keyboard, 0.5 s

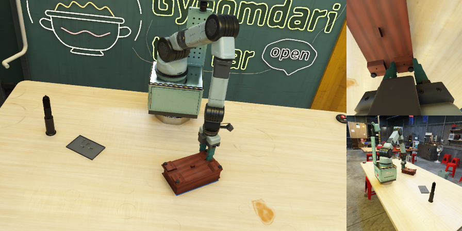R 242 1078 1141, 0 100 0, -47 0 88, 45. Camera 1917, 6 61 79, 100 -9 0

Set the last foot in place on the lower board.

> z15
